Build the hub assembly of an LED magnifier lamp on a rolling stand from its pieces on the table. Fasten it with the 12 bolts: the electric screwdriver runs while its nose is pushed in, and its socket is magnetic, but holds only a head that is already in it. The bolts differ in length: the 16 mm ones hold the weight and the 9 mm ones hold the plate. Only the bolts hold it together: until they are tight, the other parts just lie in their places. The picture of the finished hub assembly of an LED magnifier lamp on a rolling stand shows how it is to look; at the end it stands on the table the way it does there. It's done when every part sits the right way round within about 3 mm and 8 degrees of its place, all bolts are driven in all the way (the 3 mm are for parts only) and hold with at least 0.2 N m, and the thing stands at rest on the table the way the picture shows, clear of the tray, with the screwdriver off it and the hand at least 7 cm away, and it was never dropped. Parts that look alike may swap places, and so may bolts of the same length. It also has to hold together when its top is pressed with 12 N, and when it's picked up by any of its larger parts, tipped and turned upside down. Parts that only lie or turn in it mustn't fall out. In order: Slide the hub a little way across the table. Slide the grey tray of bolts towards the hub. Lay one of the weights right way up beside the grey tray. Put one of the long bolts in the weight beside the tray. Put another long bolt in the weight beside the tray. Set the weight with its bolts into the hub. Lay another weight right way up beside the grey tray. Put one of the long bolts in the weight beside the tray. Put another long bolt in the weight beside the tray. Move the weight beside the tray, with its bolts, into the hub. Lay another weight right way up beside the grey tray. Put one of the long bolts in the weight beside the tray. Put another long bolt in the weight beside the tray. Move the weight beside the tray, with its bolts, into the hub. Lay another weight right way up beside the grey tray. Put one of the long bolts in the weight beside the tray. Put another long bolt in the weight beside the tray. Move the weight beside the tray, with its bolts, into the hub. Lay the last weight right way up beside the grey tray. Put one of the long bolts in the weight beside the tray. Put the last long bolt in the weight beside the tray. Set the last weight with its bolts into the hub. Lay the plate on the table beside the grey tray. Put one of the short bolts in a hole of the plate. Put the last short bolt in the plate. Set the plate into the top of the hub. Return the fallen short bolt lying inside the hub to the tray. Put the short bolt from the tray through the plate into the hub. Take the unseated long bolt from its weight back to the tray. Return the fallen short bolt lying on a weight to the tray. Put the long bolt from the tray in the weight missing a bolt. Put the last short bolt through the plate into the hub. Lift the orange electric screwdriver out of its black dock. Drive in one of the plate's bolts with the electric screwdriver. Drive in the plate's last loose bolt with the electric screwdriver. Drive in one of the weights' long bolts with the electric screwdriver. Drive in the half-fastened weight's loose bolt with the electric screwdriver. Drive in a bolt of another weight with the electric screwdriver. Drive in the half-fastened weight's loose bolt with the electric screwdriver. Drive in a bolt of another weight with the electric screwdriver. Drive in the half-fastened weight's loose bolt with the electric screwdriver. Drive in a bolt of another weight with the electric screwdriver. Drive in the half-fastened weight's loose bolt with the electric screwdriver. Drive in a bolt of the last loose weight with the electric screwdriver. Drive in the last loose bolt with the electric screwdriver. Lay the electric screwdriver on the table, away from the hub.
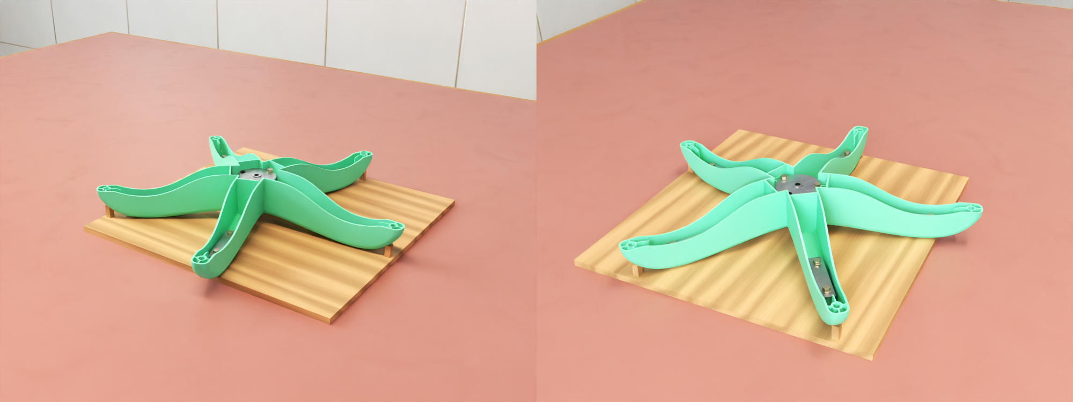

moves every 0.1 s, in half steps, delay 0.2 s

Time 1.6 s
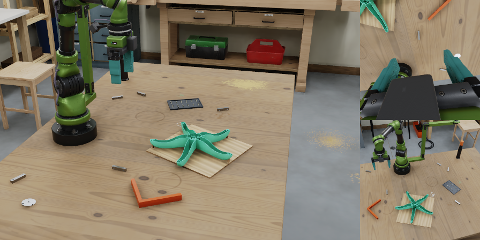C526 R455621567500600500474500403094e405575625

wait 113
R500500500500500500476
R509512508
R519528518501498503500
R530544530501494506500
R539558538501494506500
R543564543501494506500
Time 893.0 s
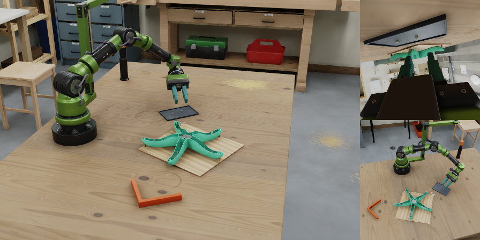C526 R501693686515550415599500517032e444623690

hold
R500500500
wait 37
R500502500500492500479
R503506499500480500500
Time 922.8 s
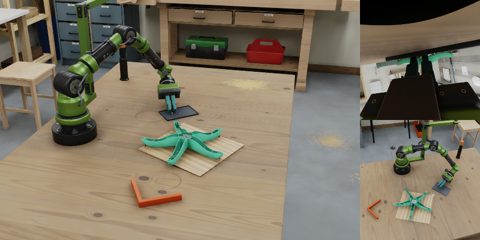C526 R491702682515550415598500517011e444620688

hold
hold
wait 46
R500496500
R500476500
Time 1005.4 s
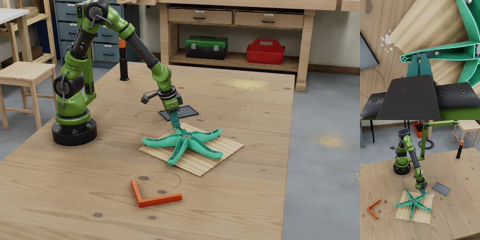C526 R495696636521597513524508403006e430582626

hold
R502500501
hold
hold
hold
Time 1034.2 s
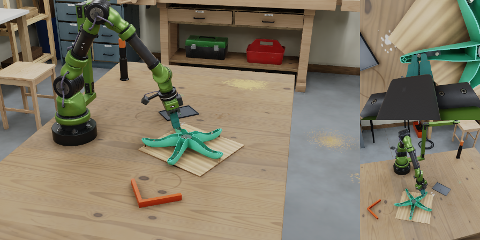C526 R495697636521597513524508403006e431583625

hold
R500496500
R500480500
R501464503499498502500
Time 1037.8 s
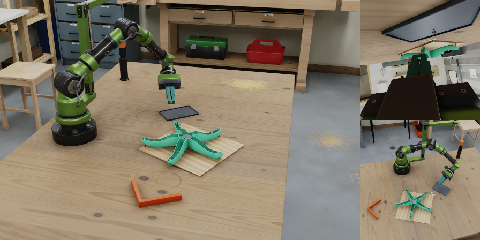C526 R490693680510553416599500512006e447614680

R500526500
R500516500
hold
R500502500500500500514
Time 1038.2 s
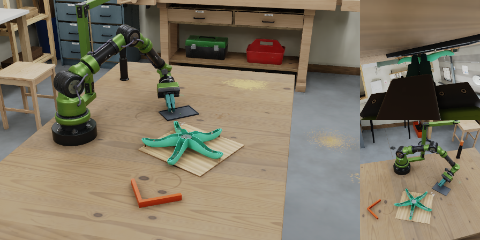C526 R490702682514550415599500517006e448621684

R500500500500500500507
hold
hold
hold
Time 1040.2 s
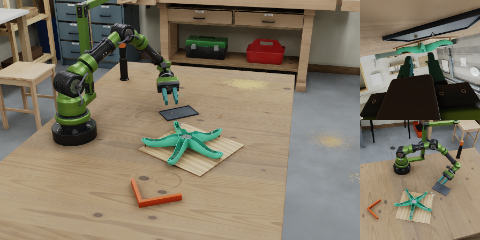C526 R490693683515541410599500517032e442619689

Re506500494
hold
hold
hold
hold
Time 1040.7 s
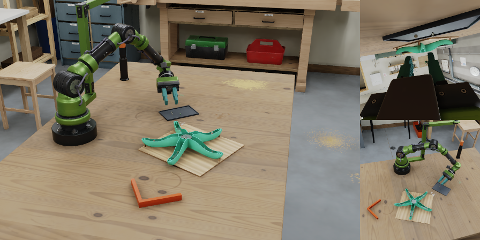C526 R490693682515541410599500517032e443619688

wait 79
R500500500500500500478
R500504500500498500500
R501510498500494500500
R501516498500494500500
R502518501
R500518500
R500516500
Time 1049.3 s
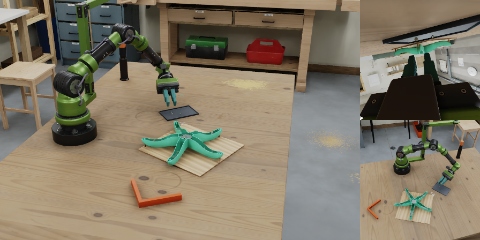C526 R490695682518541411598500520012e443619688

R500514500
R500514500
R500512500
R500510500
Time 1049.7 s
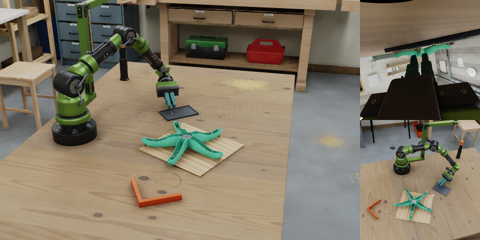C526 R490698682518541411598500520010e444622689

R500510500
R500508500
R500508500
R500508500
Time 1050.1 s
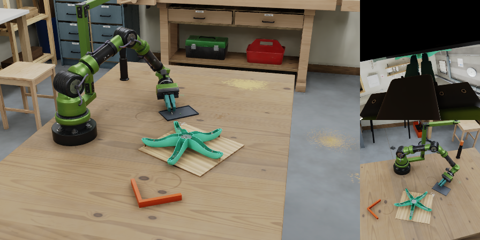C526 R490701682518541411598500520010e445624689

hold
R499502502500500500490
hold
hold
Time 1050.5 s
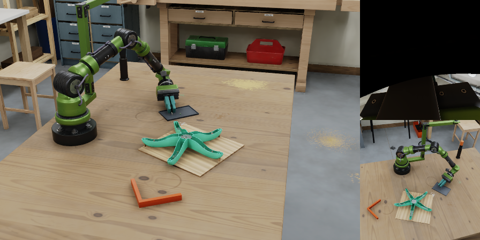C526 R490702682518541411598500520010e445624690

hold
hold
hold
hold
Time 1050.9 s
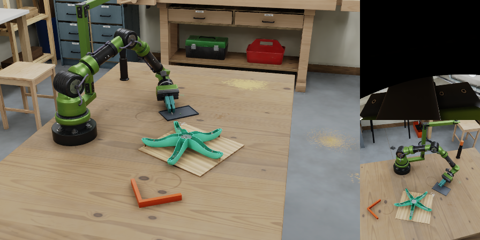C526 R490702683518541411598500520006e445625690

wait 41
R501500498
R501492498
R500480500
R500472500
R500472500
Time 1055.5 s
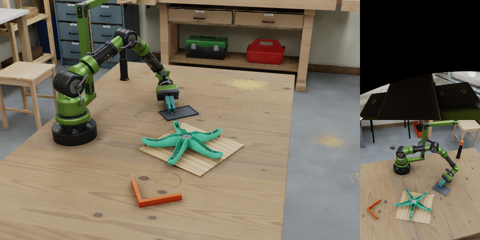C526 R490701682518541411598500520006e445624690

R500480500
hold
hold
hold
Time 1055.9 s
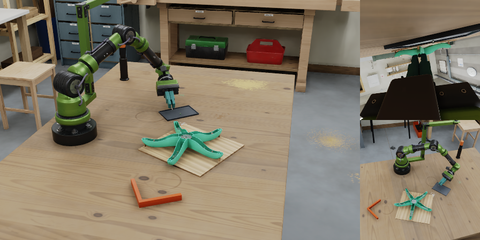C526 R490696682518541411598500520006e443620689

hold
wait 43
R499496497
R498486492506506502500
R498472484513514502500
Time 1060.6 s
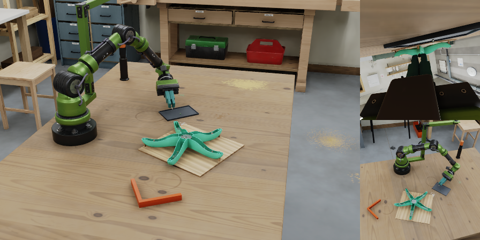C526 R490696682518541411598500520006e443620689

R498460477519522501500
R496454473522526500500
R496454471523526501500
R496458471523526501500
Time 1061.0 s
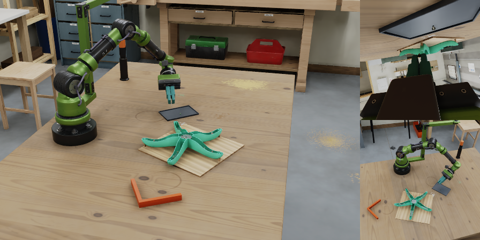C526 R490689678507551414600499508006e444613683

R496468471523528498500
R497476472524528497500
R499484473522526496500
R498490474522526496500
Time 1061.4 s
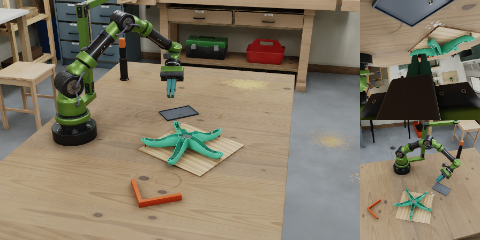C526 R489681672491566425599499487006e445603672

R499494473523526494500
R499498473523526494500
R501502474522526493500
R501504474521526490500
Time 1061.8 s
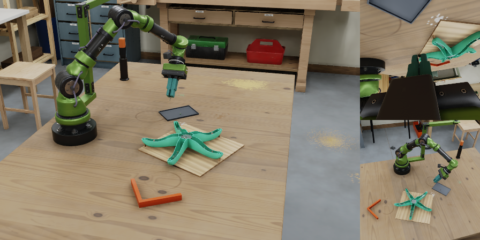C526 R489679666481578441595499468006e444597662

R501504474522526488500
R502502475522526488500
R503502473521526487500
R503502473519526486500
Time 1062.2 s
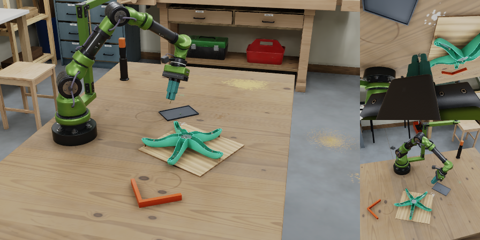C526 R489680660477590462585499447005e442590650

R503502473519526486500
R503502473519526486500
R505502474517526485500
R505504474517526482500
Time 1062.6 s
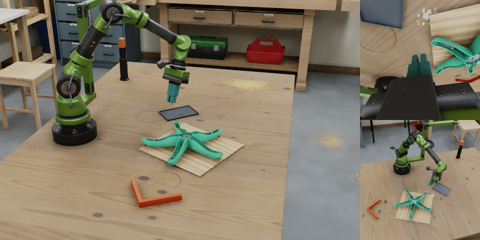C526 R490680654481596480572500431005e437586643

R506506473517526482500
R507506471515526481500
R507510471515526481500
R507514471513526480500
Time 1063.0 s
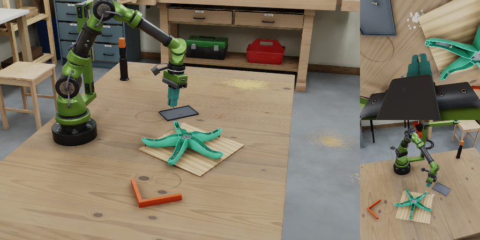C526 R491681648490599494559501419005e433583638

R507518471511526481500
R507522471511526481500
R507524471512526479500
R507524471509524479500
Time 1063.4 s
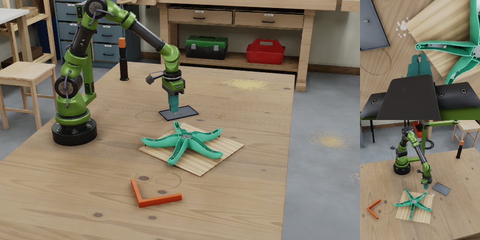C526 R493685641507600505539502408005e427581634

R506518477507520483500
R504514483505514489500
R501508491503508495500
hold
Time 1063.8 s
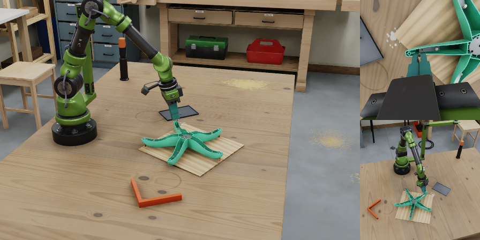C526 R494689637520598509526503404005e426580632

hold
hold
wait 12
R500508500
R502520501
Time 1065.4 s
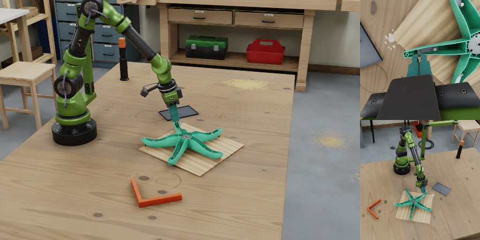C526 R494690636521597509524504403005e426580631

R500524500
R500520500
R500514500
R500512500
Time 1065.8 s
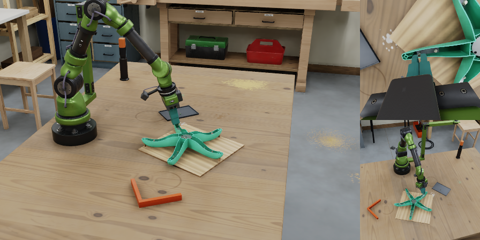C526 R494694636521597509524504403005e428581631

hold
hold
hold
hold
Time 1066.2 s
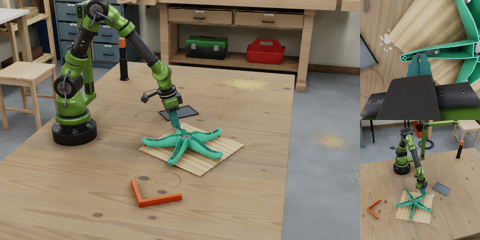C526 R494696636521597509524504403005e430582630

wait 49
R500502500
hold
R500502500
R500502500
R500502500
R500502500
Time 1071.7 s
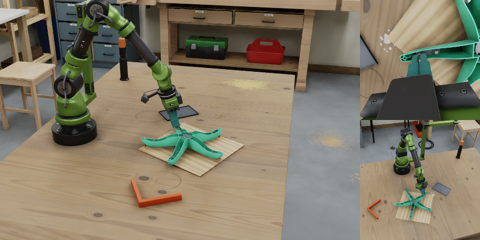C526 R494696636521597509524504403005e430582630

R500504500
hold
hold
hold
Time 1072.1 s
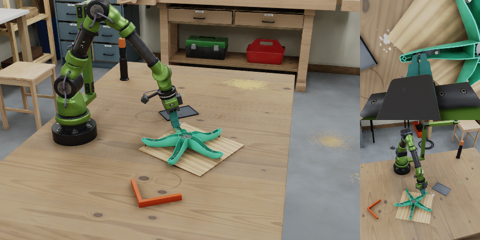C526 R494697636521597509524504403005e431582630

hold
hold
hold
hold
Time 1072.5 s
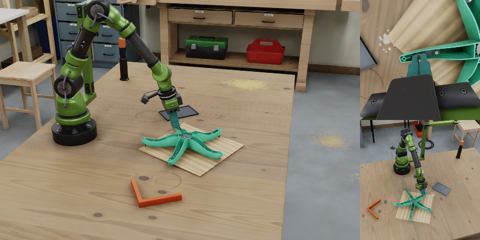C526 R494697636521597509524504403005e431582630

hold
hold
hold
hold
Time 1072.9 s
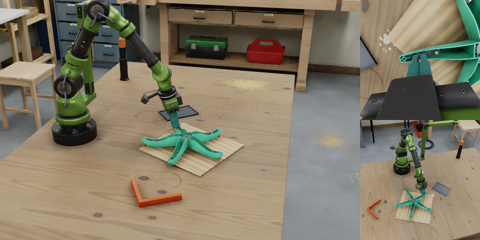C526 R494697636521597509524504403005e431582630

hold
hold
hold
hold
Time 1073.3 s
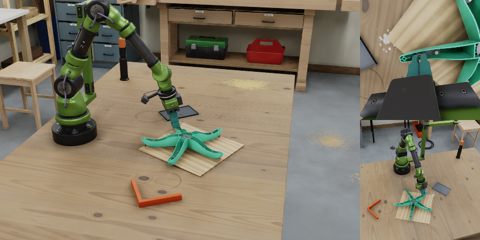C526 R494697636521597509524504403005e431582630

hold
hold
hold
hold
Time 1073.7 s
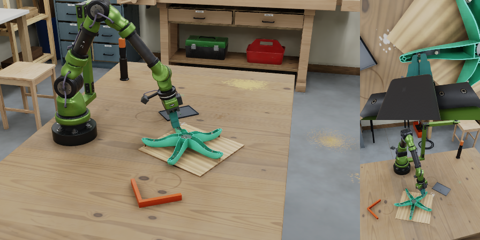C526 R494697636521597509524504403005e431582630

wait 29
R500502500
R500502500503500499500
R500502500
hold
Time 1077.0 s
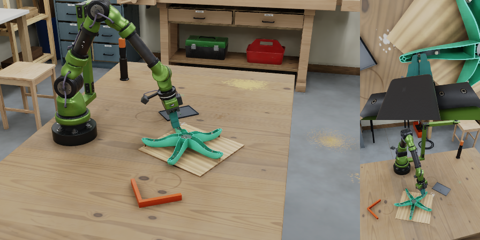C526 R494697636521597510524505403005e431582630

R499502497
hold
hold
R499500497
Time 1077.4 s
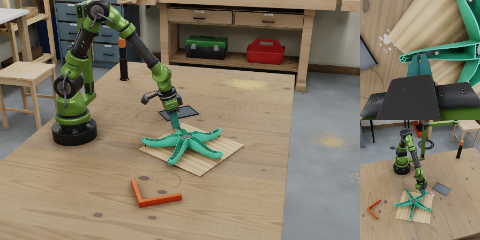C526 R494697636521597511524505403005e431582629

R501500496
hold
hold
R500500500
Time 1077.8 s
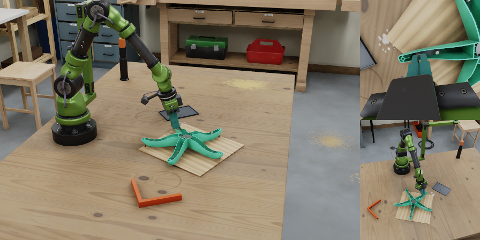C526 R494697635521597510524505403005e431582629

hold
hold
hold
hold
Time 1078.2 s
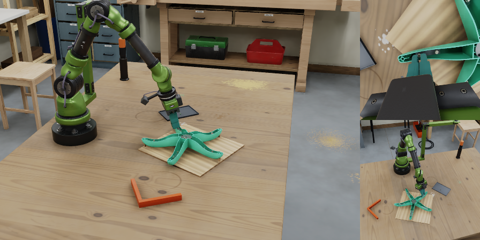C526 R495697635521597510524505403005e431582629

hold
hold
hold
hold
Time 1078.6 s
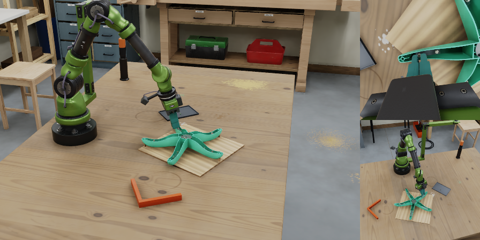C526 R494697635521597510524505403005e431582629

hold
hold
hold
hold
